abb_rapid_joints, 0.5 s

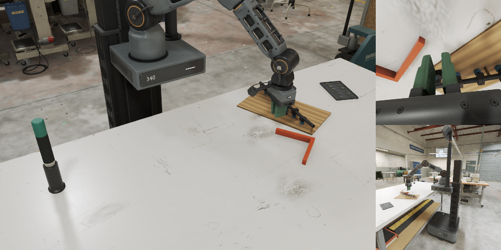R joints -28 57 78 4 45 -54, 540 264 73, -2 5 -100, -98 19 3, 13. Torso joints 525. Base. Camera 1289 -524 732, -72 41 -57, 50 87 -1
MoveAbsJ [-27.9,56.8,77.8,3.9,45.0,-54.1], vmax, fine, tool0;
g_MoveTo 13.1;
Set_torso [525.3];
Set_base [0.0,0.0,0.0];

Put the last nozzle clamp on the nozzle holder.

MoveAbsJ [-27.4,63.0,70.9,29.9,36.5,-76.7], vmax, fine, tool0;
g_MoveTo 0.1;
